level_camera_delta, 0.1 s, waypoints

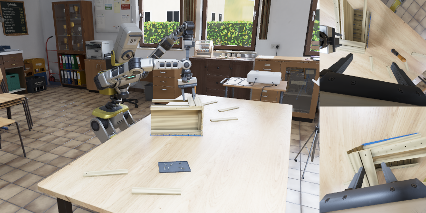R 176 434 1602, 13 99 1, -99 13 2, 49. L 183 221 1808, 0 100 0, 10 0 100, 110. Base. Camera 662, 0 29 96, 100 0 0

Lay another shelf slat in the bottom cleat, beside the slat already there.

R478490488500501498504 L531516520500467500500 B500500500
